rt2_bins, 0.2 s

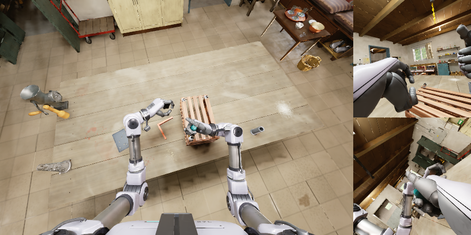R 328 -36 348, -64 74 18, 76 64 10, 0, tips 68 94 79, 21 33 69, 5 29 63, -10 28 61, -27 40 71. L 496 25 275, 14 -76 -64, -72 37 -59, 1, tips 16 -35 109, 22 -58 109, 5 -44 74, -11 -40 66, -27 -38 60. Base. Head 0 69. Camera 216 0 869, 36 0 -93, 0 -100 0

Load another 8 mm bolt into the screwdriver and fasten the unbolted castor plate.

0 128 128 126 128 128 128 254 128 128 128 128 128 128 128 128 128 128 128 128 128 128 128 128 128 128 128 128 128 252 128 128 128 128 128 128 128 128 128 128 128 128 128 128 128 128 128 128 128 128
